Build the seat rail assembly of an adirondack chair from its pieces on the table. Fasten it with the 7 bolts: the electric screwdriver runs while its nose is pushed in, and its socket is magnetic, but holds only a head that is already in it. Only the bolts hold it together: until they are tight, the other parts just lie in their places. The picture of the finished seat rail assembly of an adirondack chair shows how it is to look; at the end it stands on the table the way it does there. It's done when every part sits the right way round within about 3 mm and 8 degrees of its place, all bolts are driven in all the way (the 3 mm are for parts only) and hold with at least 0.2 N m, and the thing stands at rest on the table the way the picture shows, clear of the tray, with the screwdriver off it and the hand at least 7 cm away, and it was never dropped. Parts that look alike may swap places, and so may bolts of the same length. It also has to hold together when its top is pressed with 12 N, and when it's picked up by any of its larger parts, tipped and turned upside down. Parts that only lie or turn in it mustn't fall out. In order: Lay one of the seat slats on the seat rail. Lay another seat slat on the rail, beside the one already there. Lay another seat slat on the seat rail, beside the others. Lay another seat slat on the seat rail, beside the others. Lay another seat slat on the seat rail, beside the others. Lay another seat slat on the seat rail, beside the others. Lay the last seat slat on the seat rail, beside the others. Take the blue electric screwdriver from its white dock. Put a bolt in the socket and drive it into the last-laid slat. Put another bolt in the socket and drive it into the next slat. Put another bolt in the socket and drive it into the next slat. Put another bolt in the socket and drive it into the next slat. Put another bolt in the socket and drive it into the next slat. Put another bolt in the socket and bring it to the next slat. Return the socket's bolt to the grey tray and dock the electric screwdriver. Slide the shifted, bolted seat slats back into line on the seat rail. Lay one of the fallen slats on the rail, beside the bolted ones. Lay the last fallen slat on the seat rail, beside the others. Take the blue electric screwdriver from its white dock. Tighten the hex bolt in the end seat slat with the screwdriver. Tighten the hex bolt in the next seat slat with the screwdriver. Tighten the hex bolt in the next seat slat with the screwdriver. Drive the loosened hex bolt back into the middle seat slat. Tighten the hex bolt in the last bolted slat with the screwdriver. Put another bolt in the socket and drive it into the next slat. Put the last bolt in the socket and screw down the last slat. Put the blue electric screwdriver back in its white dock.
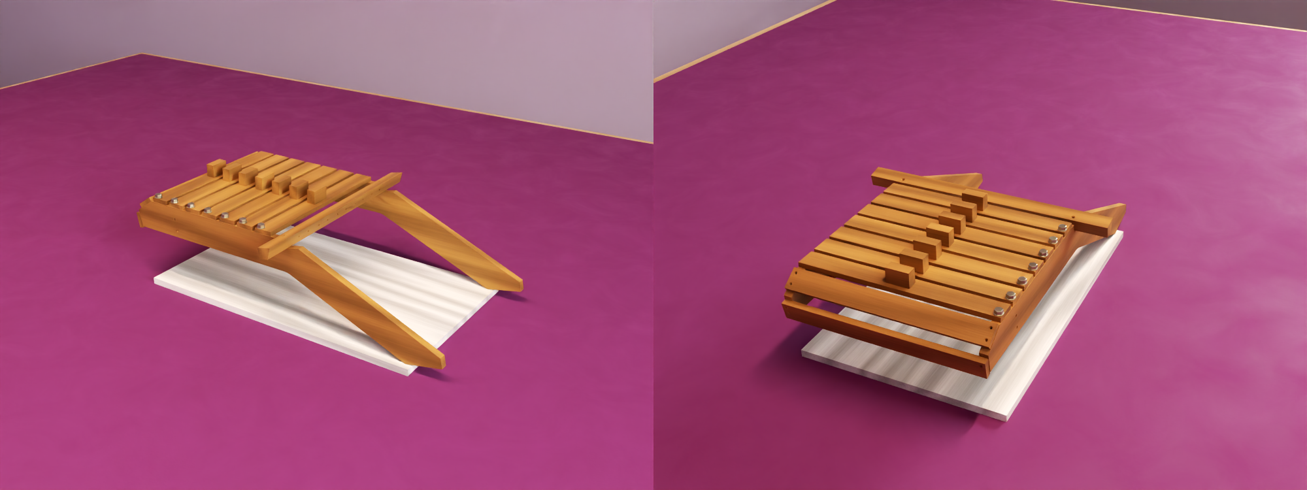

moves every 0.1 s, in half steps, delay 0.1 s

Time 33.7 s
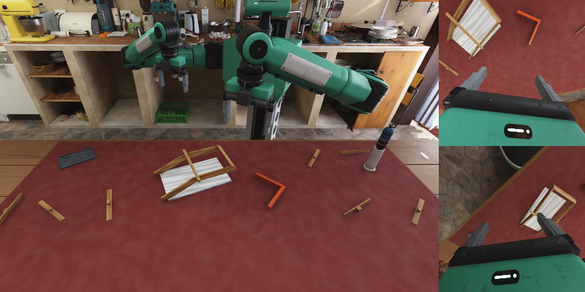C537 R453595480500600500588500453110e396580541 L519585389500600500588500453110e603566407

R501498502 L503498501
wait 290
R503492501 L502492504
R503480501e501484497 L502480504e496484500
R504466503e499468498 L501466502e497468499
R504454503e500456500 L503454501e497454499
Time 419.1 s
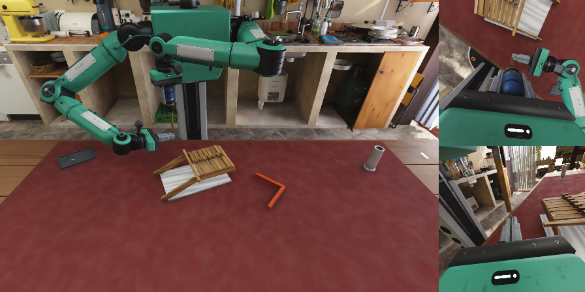C537 R449644465584516552552500415001e329602482 L449605465500600500415500448036e540555449

L501508502
L502504504
L504504503
L504504503
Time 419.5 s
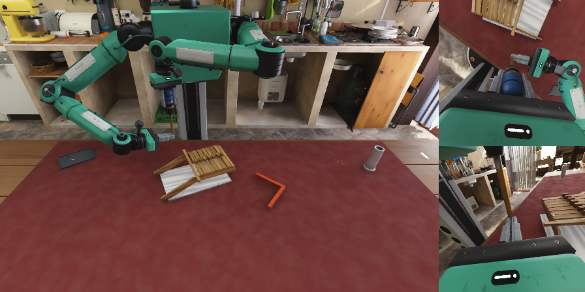C537 R449645466584517551552500415001e329602482 L449606465500600500415500448036e540556449

L502506504
L501508502
L501510502
L502510504
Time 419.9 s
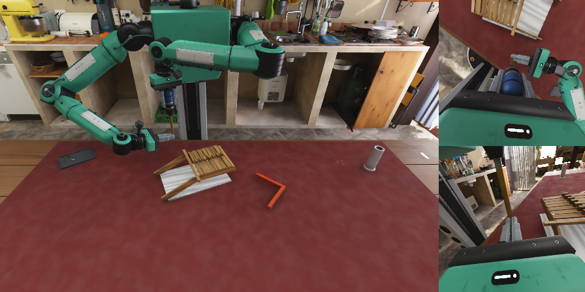C537 R449645465584517551552500415001e329602482 L449607465500600500415500448036e540556449

hold
L502504504
L502500504
L502498504
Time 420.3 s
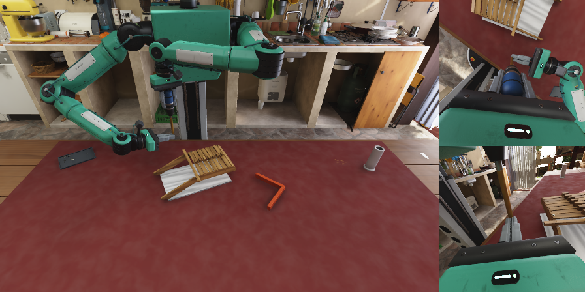C537 R449645466584517551552500415001e329602482 L449607465500600500415500448036e540556449

L501498502
hold
hold
hold
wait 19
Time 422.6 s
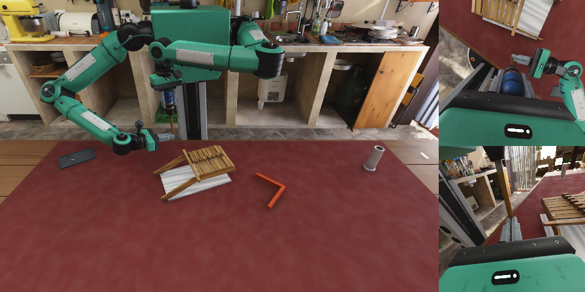C537 R449645466584516551552500415001e329602482 L449607465500600500415500448036e540556449

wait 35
R501496502499500498514
R501496502499500498510
hold
L503496501
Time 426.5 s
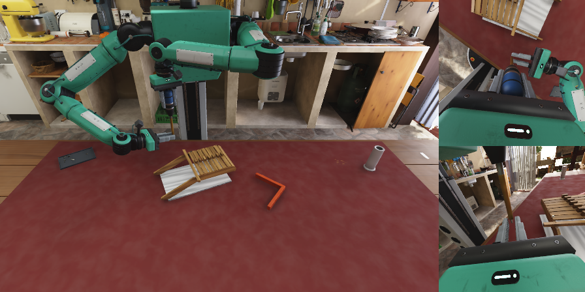C537 R449644465584516551552499415011e329602482 L449608465500600500415500448036e540556449

hold
L502494504
hold
L502492504
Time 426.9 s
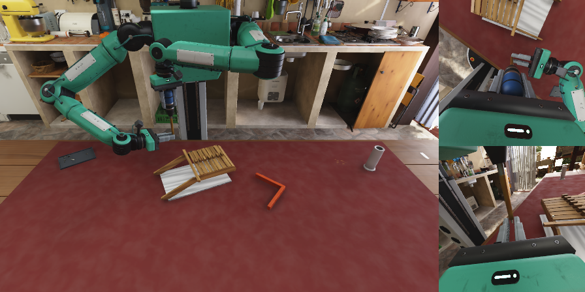C537 R449644465584516551552499415011e329602482 L449607465500600500415500448036e540556449

R498498501 L503492505
R496498500 L504490505
R494498496 L504488505
R491498495 L504484505
